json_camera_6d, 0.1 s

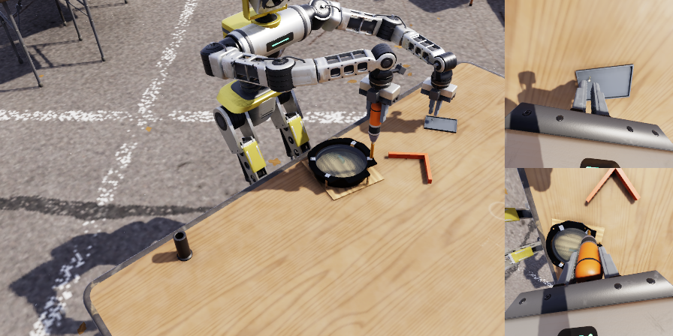R 388 -165 1522, 8 72 69, 74 42 -53, 36. L 679 -213 1819, 7 73 68, 77 39 -50, 10. Base. Camera 1188, -8 -73 -68
{"right": {"position": [0.388, -0.165, 1.522], "rotation": [0.666, -0.552, 0.502, 0.741, 0.417, -0.526], "gripper": 0.036}, "left": {"position": [0.679, -0.213, 1.819], "rotation": [0.631, -0.561, 0.536, 0.772, 0.391, -0.501], "gripper": 0.010}, "base": [0.000, 0.000, 0.000]}

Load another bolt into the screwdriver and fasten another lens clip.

{"right": {"position": [0.388, -0.162, 1.524], "rotation": [0.666, -0.552, 0.501, 0.741, 0.416, -0.526], "gripper": 0.026}, "left": {"position": [0.679, -0.213, 1.819], "rotation": [0.631, -0.561, 0.536, 0.772, 0.391, -0.501], "gripper": 0.010}, "base": [0.000, 0.000, 0.000]}
